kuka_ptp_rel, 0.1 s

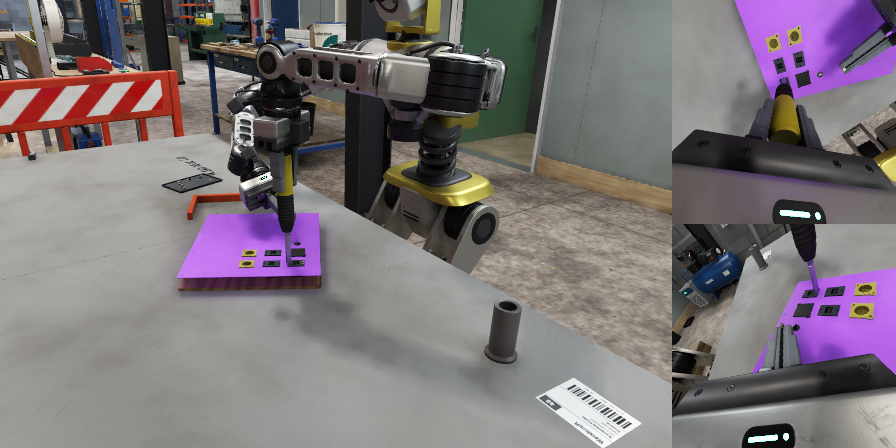R joints 61 43 -92 103 -43 29 -70, 370 23 78, -8 93 -37, 98 0 -21, 2. L joints 97 38 -90 102 -83 93 5, 436 138 197, 0 0 -100, -87 -50 0, 30. Torso joints 360. Base. Camera 836 921 485, -50 -77 -39, -84 55 0

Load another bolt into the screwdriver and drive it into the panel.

R: PTP_REL {A1 -0.41, A2 -0.04, A3 0.28, A4 -0.15, A5 0.12, A6 0.05, A7 -0.48}
R: GRIP(0.1)
L: GRIP(20.5)
